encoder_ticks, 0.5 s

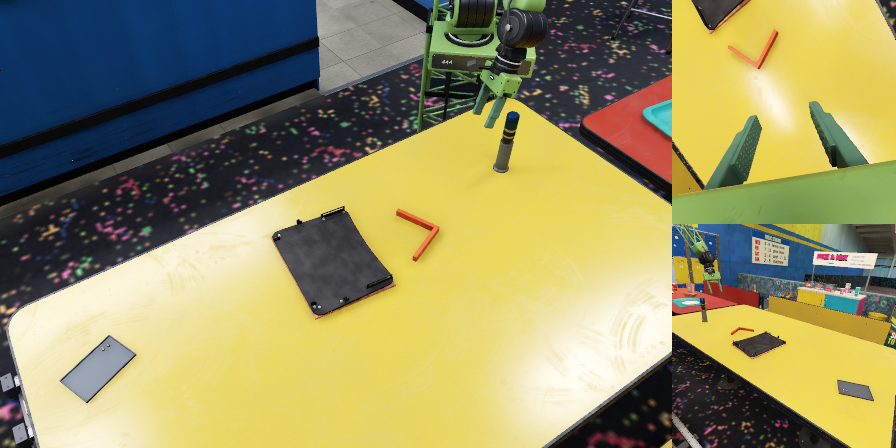R joints -9 24 124 -38 25 110, 719 40 1034, 24 -23 -94, -90 -41 -13, 64. Torso joints 630. Base. Camera 1991 -79 1971, -66 -15 -73, -19 98 -3
1944,2318,3454,1613,2338,3297,64,630,0,0,2048

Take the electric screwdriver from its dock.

1903,2295,3522,1926,2337,3144,64,630,0,0,2048
